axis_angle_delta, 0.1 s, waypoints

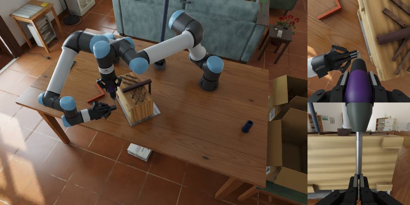R 589 -118 120, -70 70 -12, 70 71 0, 2. L 574 -101 299, -1 0 -100, -49 87 0, 35. Camera 1204 375 1169, -57 -20 -80, -34 94 0

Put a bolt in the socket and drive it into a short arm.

right position: 0.0 0.0 0.1; rotation: 0.74 0.23 0.63 0.7; gripper: 0.1
left position: 0.0 0.0 0.1; rotation: -0.67 0.34 -0.66 0.6; gripper: 2.6
